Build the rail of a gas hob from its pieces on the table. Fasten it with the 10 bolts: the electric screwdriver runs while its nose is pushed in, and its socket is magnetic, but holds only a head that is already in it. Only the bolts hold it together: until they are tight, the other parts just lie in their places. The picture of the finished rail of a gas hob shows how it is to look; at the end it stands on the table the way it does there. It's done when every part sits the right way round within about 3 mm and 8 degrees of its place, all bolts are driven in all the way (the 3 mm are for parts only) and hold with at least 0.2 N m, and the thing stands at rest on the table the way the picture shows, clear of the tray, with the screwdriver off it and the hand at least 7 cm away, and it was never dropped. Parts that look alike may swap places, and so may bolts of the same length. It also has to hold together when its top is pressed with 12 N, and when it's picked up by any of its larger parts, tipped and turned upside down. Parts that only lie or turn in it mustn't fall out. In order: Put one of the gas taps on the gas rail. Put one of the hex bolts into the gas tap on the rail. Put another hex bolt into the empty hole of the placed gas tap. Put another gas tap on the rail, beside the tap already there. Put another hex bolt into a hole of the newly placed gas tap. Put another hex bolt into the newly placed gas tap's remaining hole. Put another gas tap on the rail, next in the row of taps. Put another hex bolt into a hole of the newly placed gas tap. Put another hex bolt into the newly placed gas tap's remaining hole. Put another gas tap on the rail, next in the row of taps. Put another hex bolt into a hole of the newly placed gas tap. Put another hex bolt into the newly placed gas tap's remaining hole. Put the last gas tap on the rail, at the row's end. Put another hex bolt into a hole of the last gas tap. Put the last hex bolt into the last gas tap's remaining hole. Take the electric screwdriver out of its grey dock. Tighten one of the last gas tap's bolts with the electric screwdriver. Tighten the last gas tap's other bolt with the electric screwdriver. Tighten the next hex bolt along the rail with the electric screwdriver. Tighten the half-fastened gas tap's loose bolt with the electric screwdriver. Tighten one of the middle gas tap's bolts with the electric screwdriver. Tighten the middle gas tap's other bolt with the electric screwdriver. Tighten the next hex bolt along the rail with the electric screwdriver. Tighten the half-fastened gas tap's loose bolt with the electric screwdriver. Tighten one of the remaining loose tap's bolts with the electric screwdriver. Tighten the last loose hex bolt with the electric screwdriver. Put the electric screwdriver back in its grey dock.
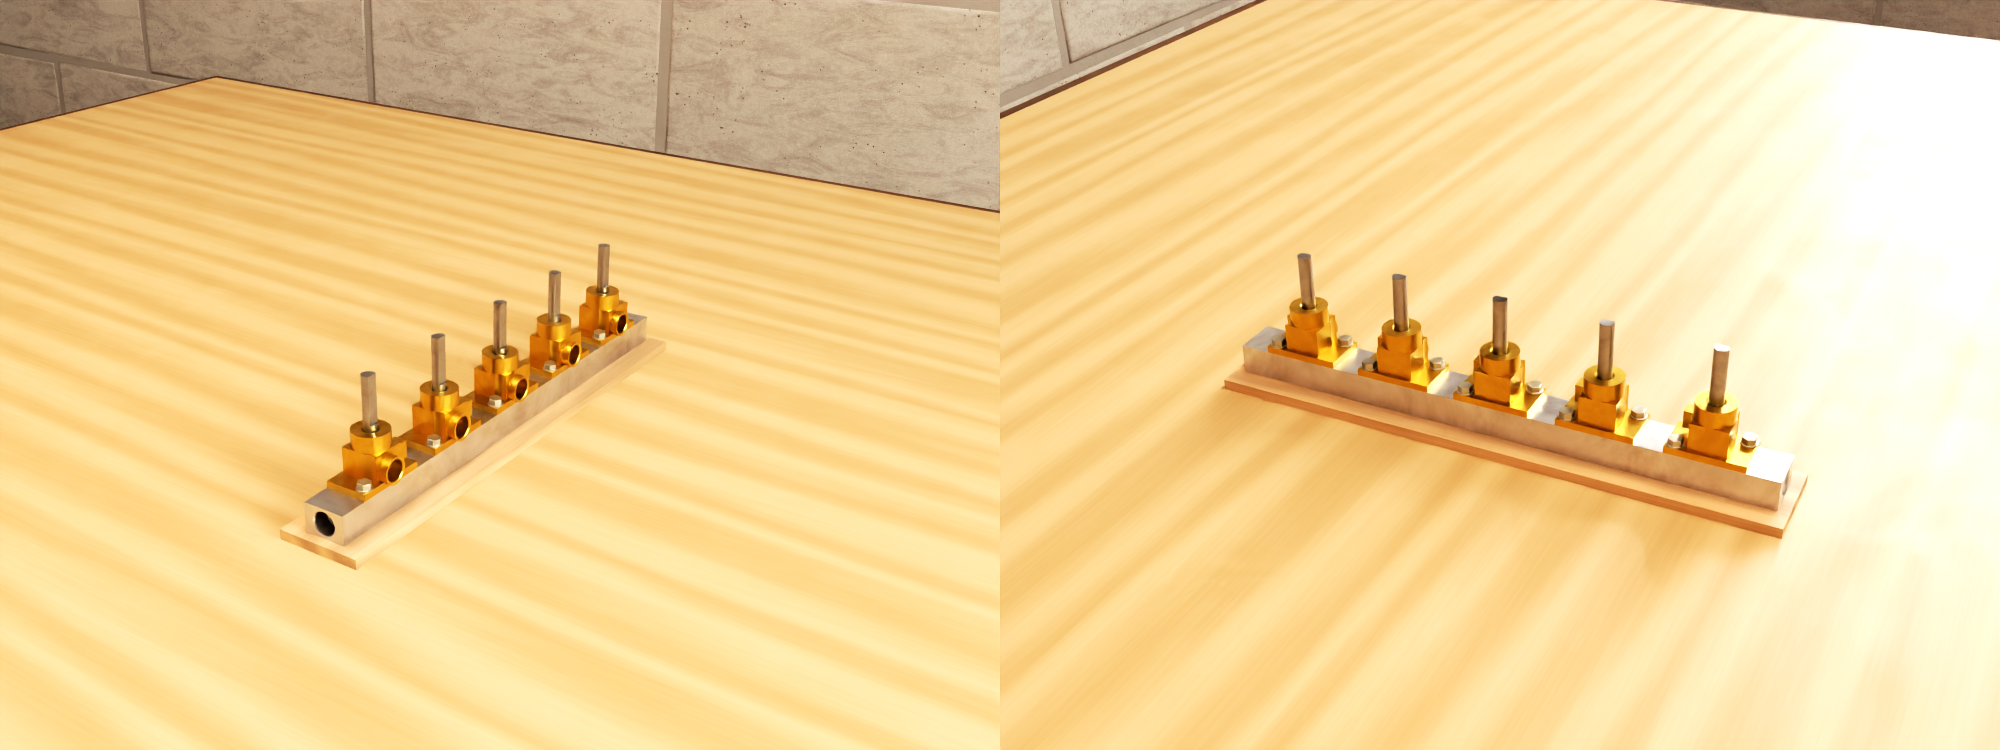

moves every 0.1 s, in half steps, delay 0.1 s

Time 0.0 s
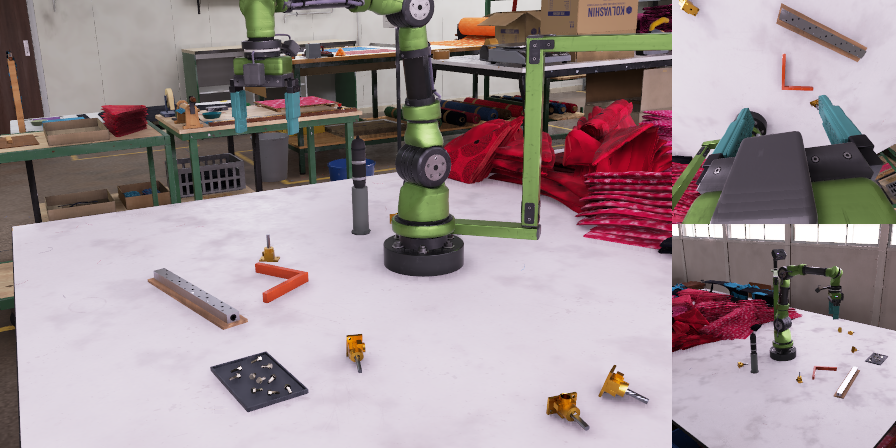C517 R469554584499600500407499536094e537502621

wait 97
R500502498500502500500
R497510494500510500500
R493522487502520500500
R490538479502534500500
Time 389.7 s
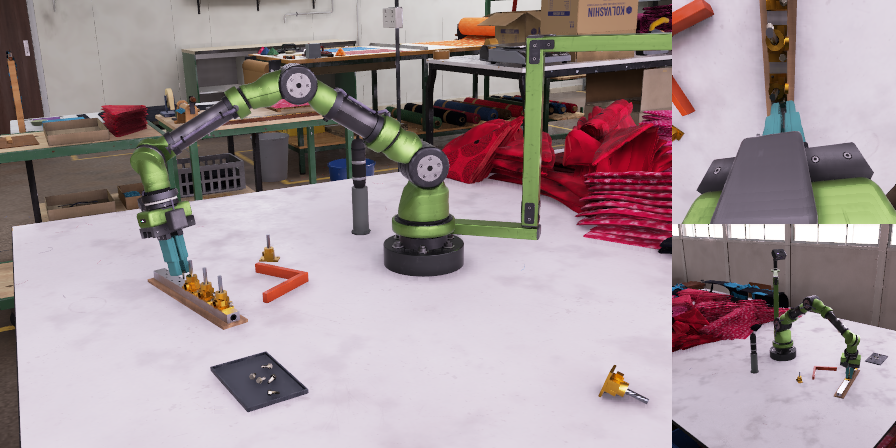C517 R422621588518598487433503426008e481535611

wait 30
R500502500
R502512500500500498500
R502520500
R500516502
R500510502
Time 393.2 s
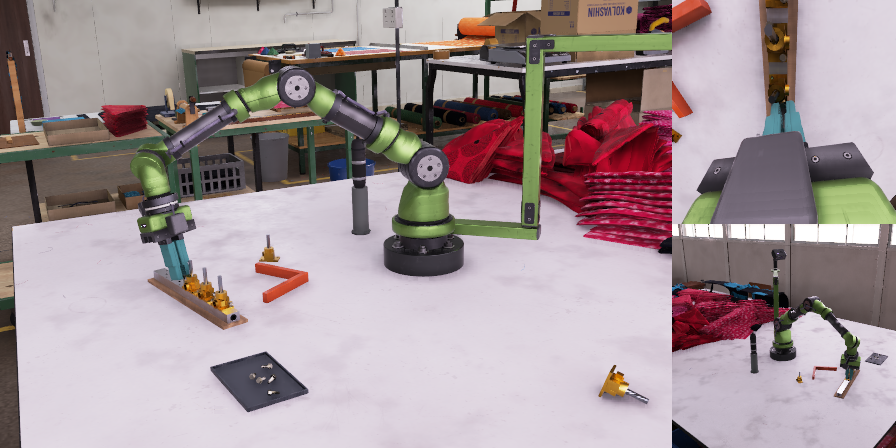C517 R422624588519597487433503426008e480537611

R500506502
R500506500
R500506500
R500506500
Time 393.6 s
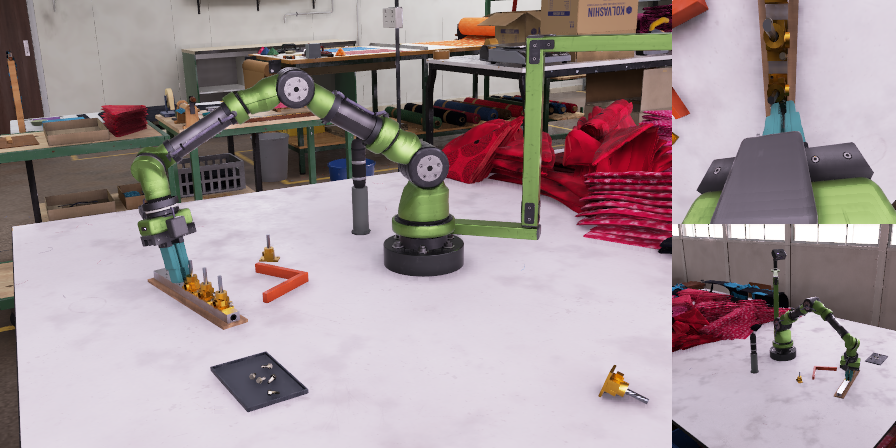C517 R422625588519597487433503426008e480537611

R500508500
hold
hold
hold
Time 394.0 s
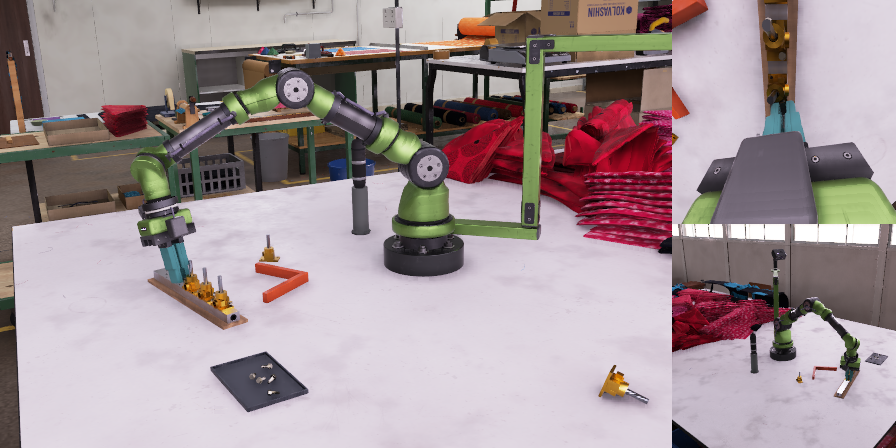C517 R422625588519597487433503426008e480537611

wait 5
R502504500
R502500500
R500496500
hold
hold
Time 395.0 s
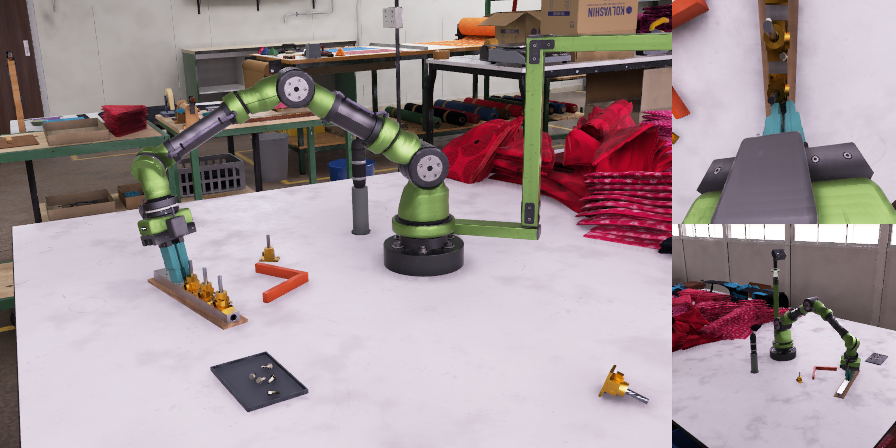C517 R422625588519597487433503426008e480537611

R500502500
R500504498
R500508498
R500508498
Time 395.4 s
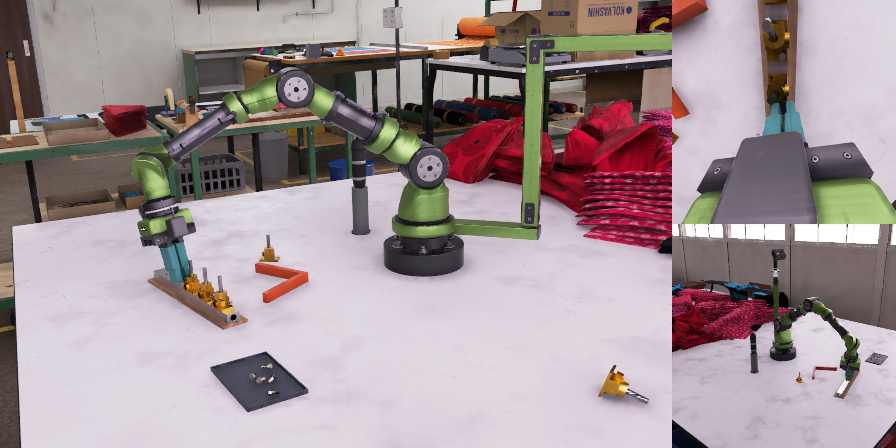C517 R422626588519597487433503426008e480537611

R500504500
hold
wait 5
R500500500500502500515
R500500500500502500504
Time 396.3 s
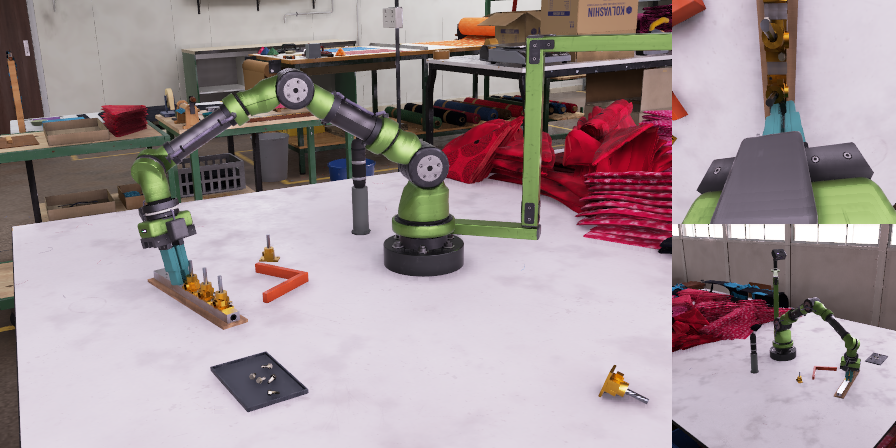C517 R422626588519597487433503426008e480537611

hold
R500492500
R500482500
R498474500500500500506
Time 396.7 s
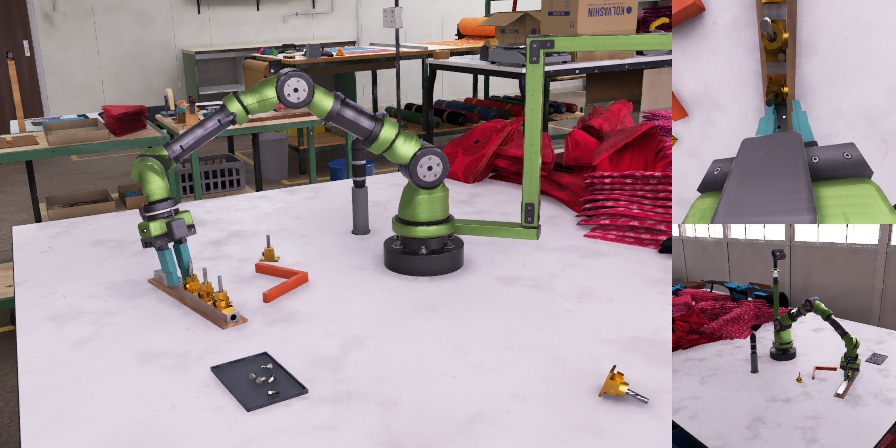C517 R422625588519597487432503427012e480537611

R496472502
R496472504
R496478504
R498488504
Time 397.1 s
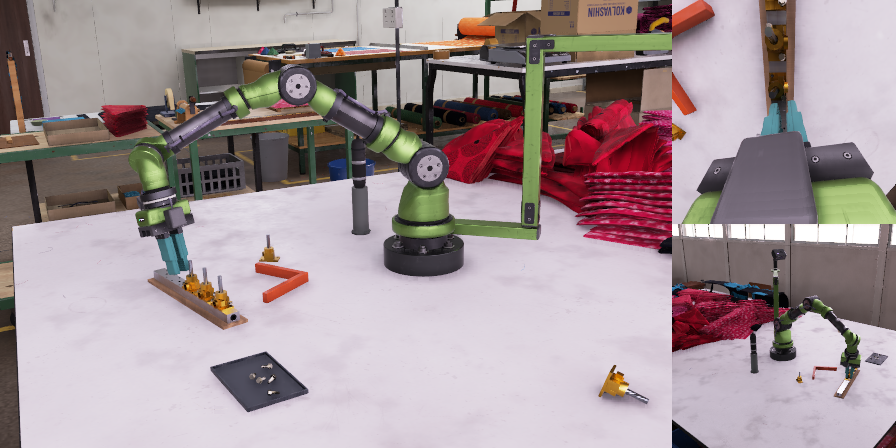C517 R421619588519597487432503427018e481535611

R500496502
hold
hold
hold
hold
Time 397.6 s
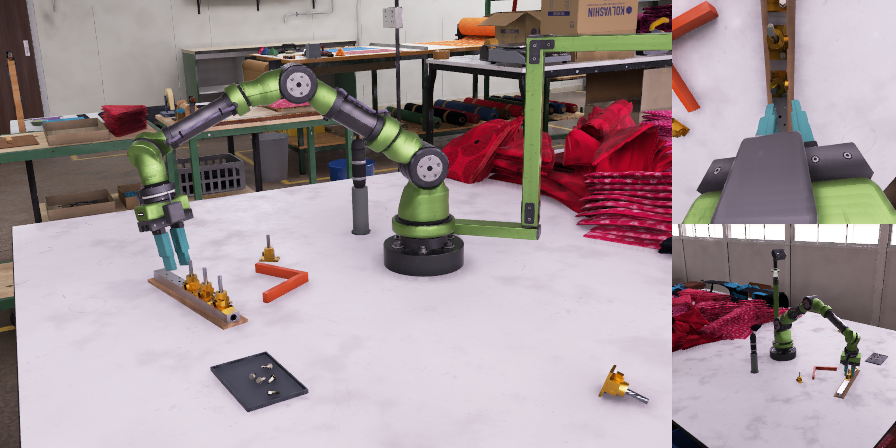C517 R421618588519597487432503427022e481535611

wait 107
R500492500
R500480500
R501468486499492506500
R505462466496484516500
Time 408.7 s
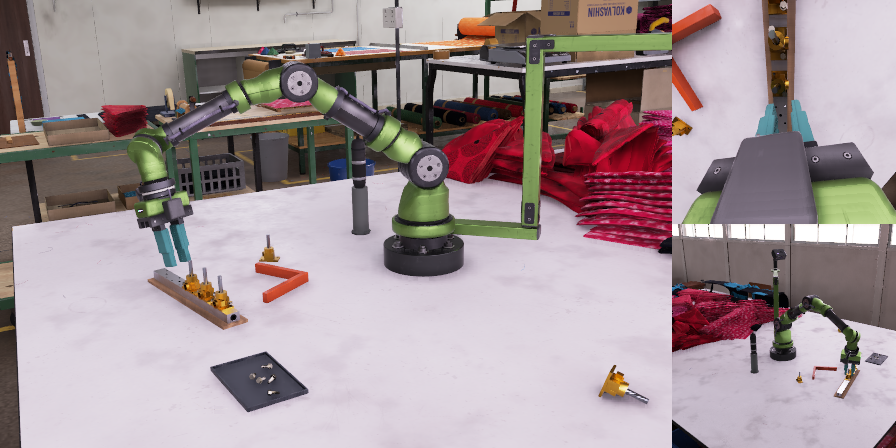C517 R421615588518598487433502425022e483533611

R510462439496474526500
R516468417497464534500
R521472404496458540500
R524476400494456542500
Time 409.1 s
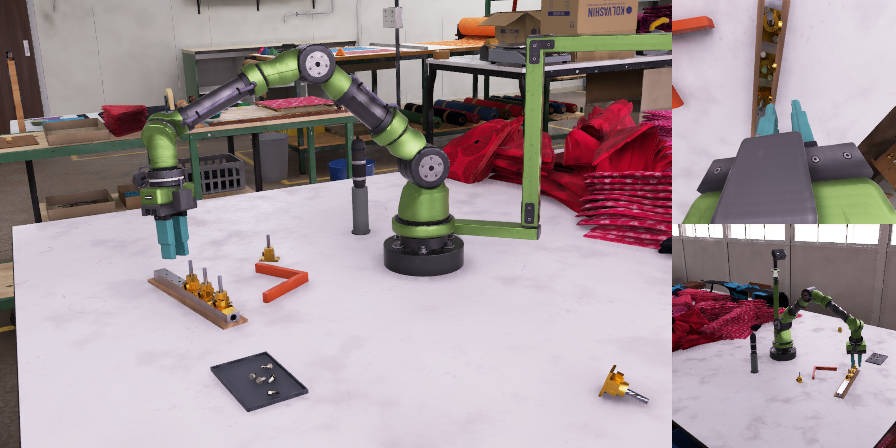C517 R424607571498599486455487412022e493523607

R528480400494456542500
R534486401496456542500
R538490401496456542500
R539496403496458542500
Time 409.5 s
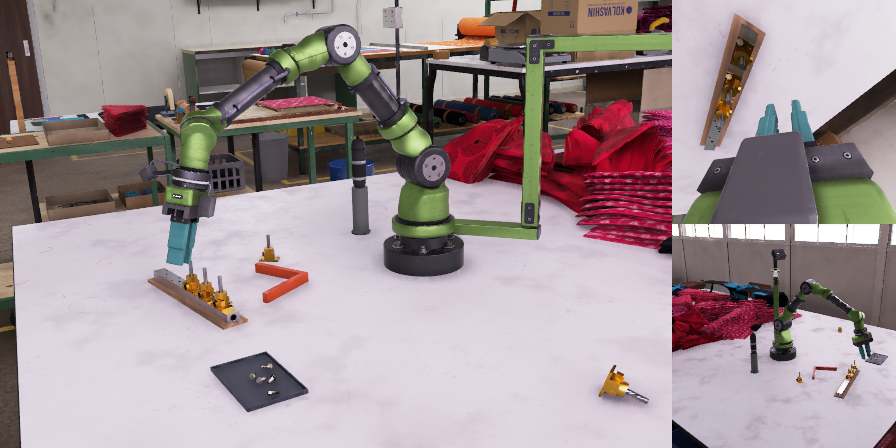C517 R431604550473594478492475403022e503517603

R543504406494460542500
R549512412494460544500
R550516420496462542500
R549518428497468536500
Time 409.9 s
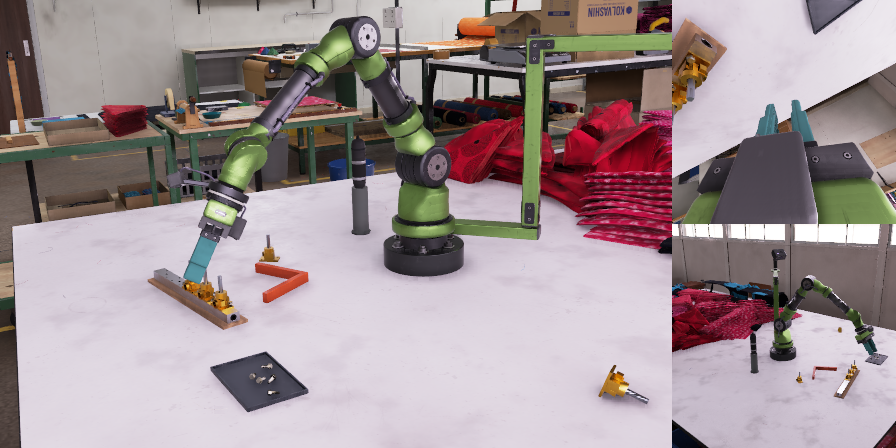C517 R441606531454582464529475407022e512514596

R548518436495472532500
R550522442495474530500
R550524444495474530500e578526419
R550526442495474532500
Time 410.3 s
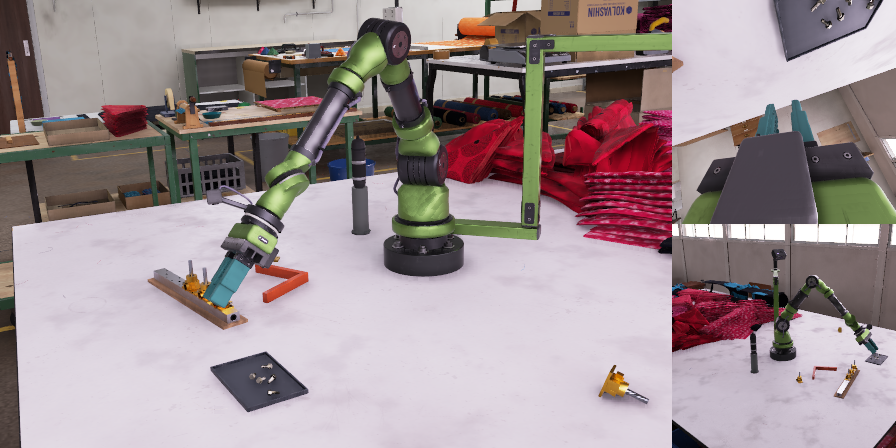C517 R452611518446569452551481416022e527517581

R554530437493474535500
R565534432492472537500
R564534436492474537500e589576428
R555534447493478533500
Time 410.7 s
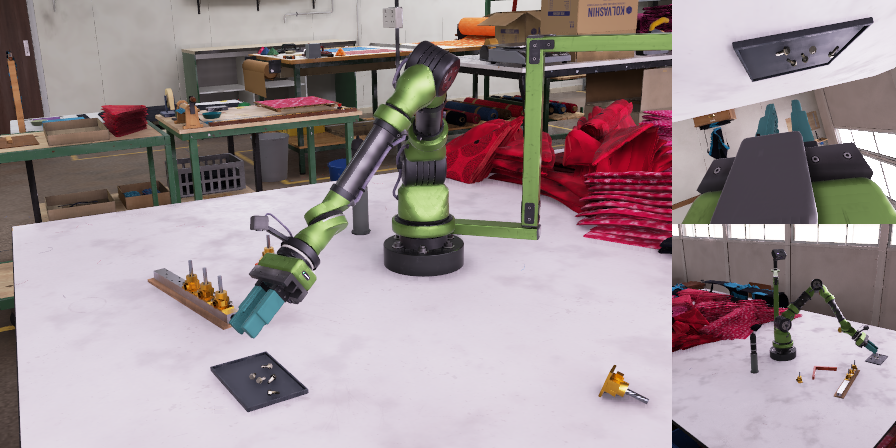C517 R465618505441552438570493429022e546531564

R542534464494486524500
R526532480497492514500
R513530491499496506500
R504524496500498502500
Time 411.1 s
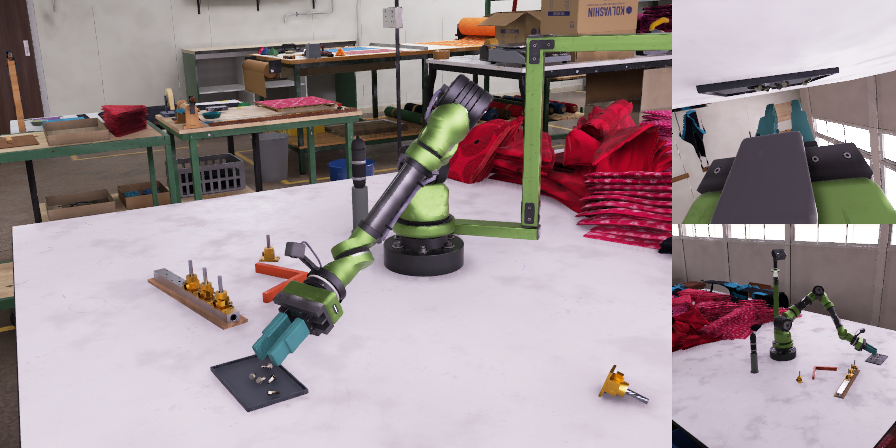C517 R471625500440543432575500434022e554543557

R500514498
hold
hold
hold
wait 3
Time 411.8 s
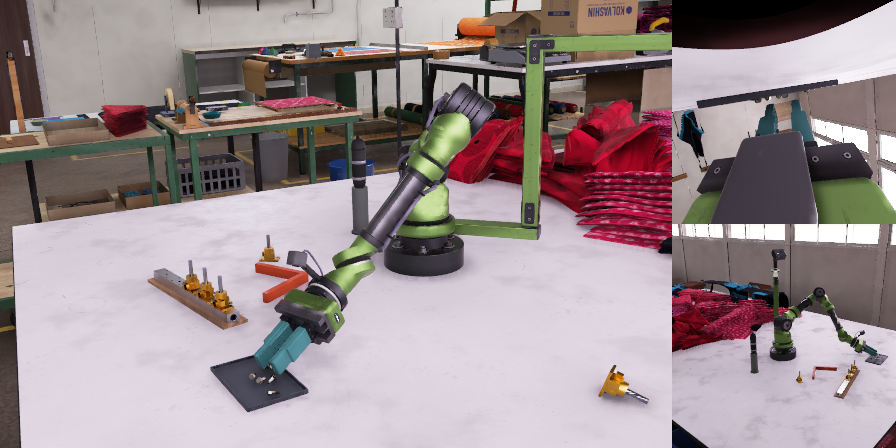C517 R471627499441542432576500434022e554544556

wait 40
R502502500
R504506498
R505512494
R503512494
R502508498
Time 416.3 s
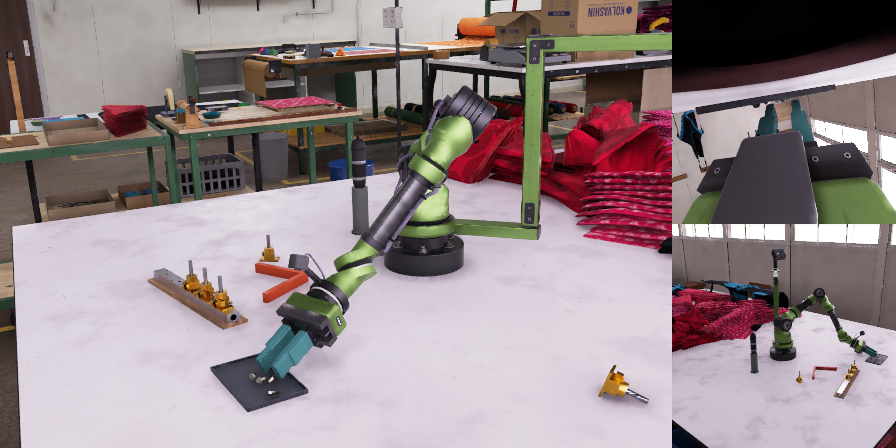C517 R472629499441542432576500434022e554546555

R502506500
R502508500
hold
hold
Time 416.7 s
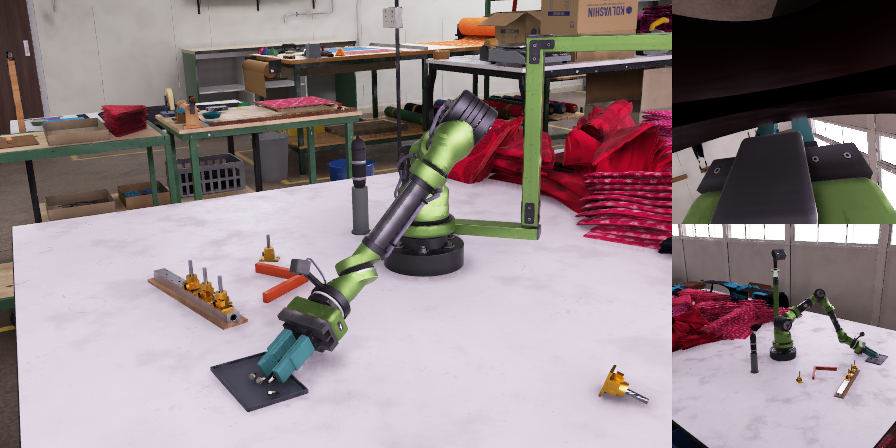C517 R472630499441542432576500434022e555547555

R498500500500500500478
hold
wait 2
R500500500
hold
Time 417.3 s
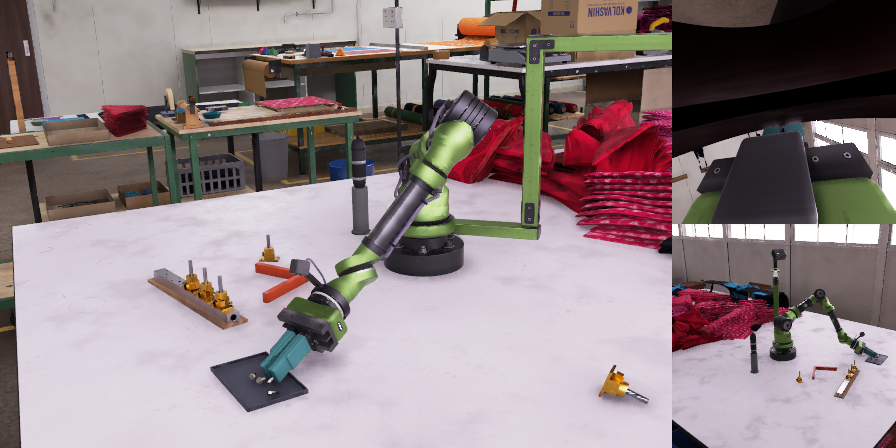C517 R472630498441542432576500434008e555547555

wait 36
R500498500
R500490500
R500478500
R500456502498502498500
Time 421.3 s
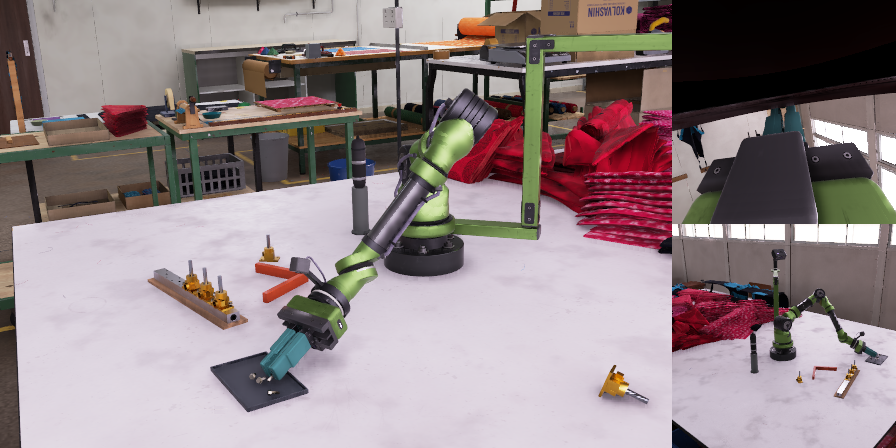C517 R472628498441542432576500435008e555545556

R497436506497506494500
R484428517488516479500
R467430533478530460500
R455446546471542447500e431414566
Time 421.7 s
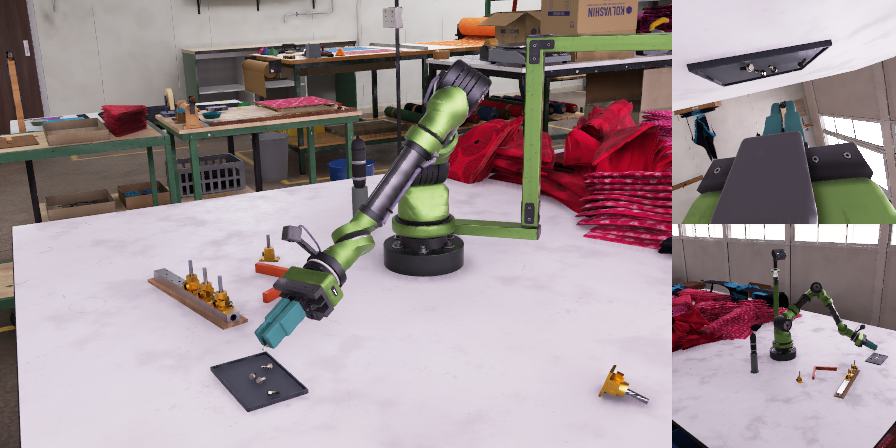C517 R469613502439546435566483426008e550530565

R453462550467548443500
R455472550465552442500
R457476552465554444500
R459478552465554446500
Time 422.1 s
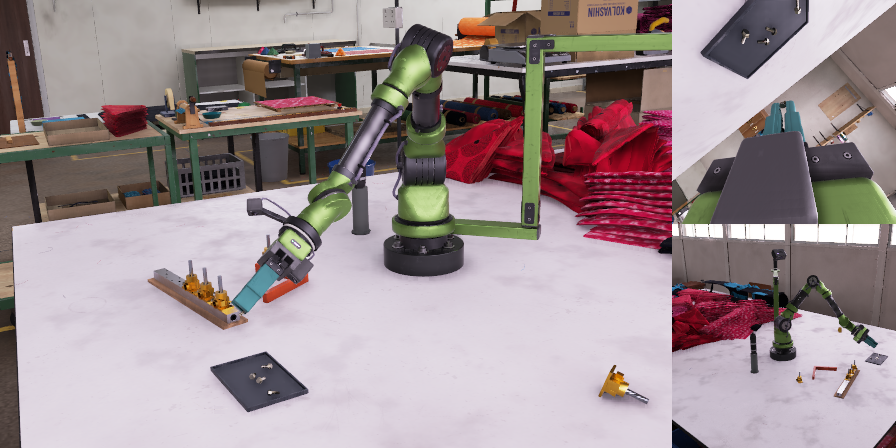C517 R459606513438557445520444420008e537518578

R461478552465556448500
R463480555465558450500
R465484555464560452500
R467488555464562454500
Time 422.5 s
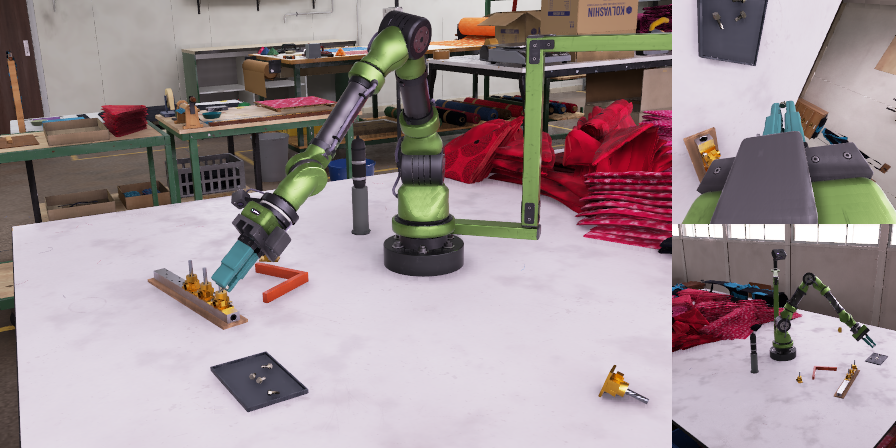C517 R451602525440566455464428441008e531513587

R471490555466564455500
R472490558466564457500
R474492558468564461500
R474496558467566463500
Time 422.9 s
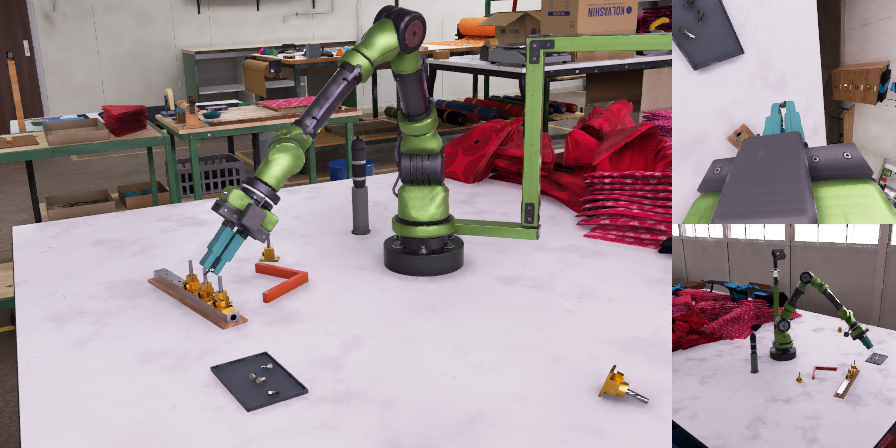C517 R445600537444575465424437487008e530511591

R477498556467568463500
R476500558469570463500e506508482
R478502558469570465500
R481504556471572467500
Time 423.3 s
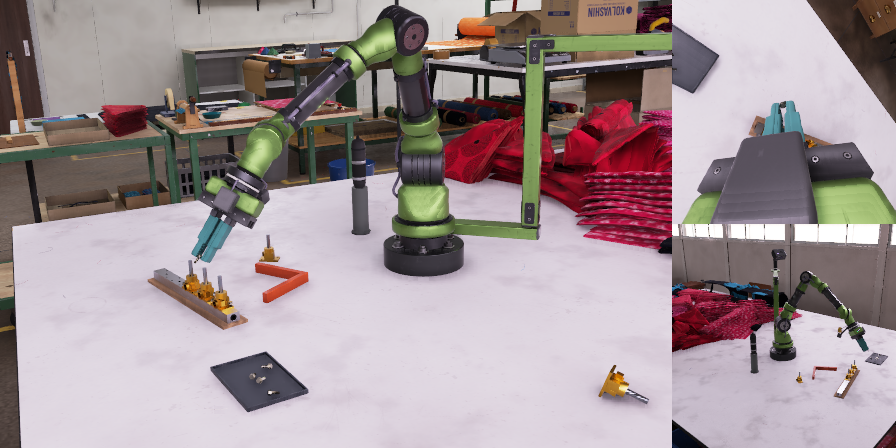C517 R440600550450582473417463542008e531512588

R482506559471572469500
R484510557473572469500e495518473
R486512557473574469500
R489512555475576471500
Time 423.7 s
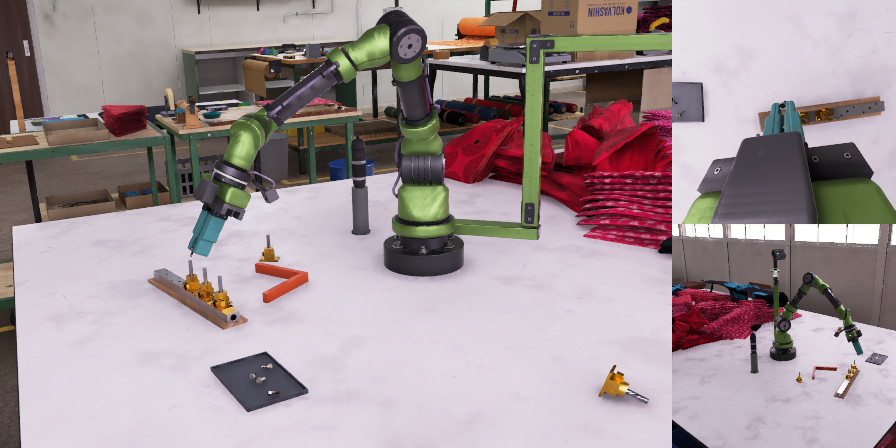C517 R436602562457588481448493585008e529516583

R488514557476576474500
R490516557478576474500
R492516558478576476500e477528472
R495526552480572478500
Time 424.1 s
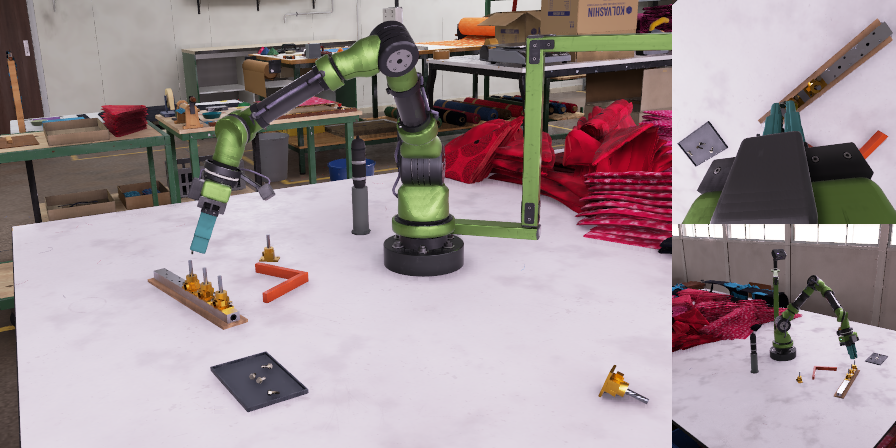C517 R434605574466593487502514599008e525521578

R498540544484562480500
R499554530491542487500
R499560514497522494500
R500552504498508498500
